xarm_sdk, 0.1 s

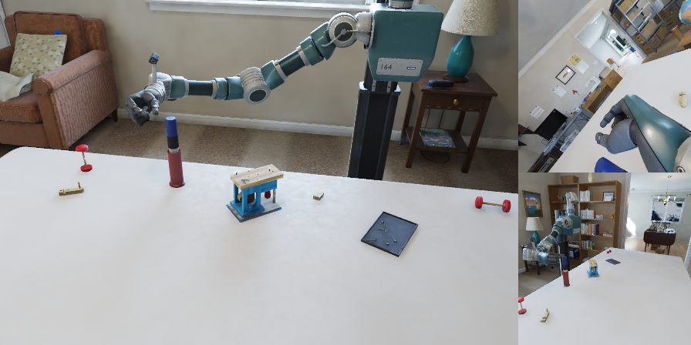R 472 -672 234, 74 67 -6, 67 -74 0, 3, tips 15 34 125, 16 59 125, 7 43 74, -10 40 66, -21 39 60. Base. Camera 1442 -235 662, -85 -12 -51, -15 99 1
arm.set_servo_cartesian([472.1, -671.6, 234.3, 175.4, -86.7, 46.7])
arm.set_gripper_position(23)
arm.move_thumb(15.4, 33.7, 124.7)
arm.move_index(15.9, 59.3, 125.4)
arm.move_middle(6.5, 43.4, 73.7)
arm.move_ring(-9.5, 40.4, 65.5)
arm.move_little(-21.0, 39.0, 59.7)
base.move(0.0, 0.0, 0.0)

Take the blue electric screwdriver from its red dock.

arm.set_servo_cartesian([483.3, -677.0, 214.8, 123.6, -89.6, 96.0])
arm.move_thumb(15.4, 33.8, 124.7)
arm.move_index(15.9, 59.5, 125.4)
arm.move_middle(6.5, 43.6, 73.2)
arm.move_ring(-9.6, 40.7, 64.9)
arm.move_little(-20.8, 39.0, 59.1)
base.move(0.0, 0.1, 0.0)
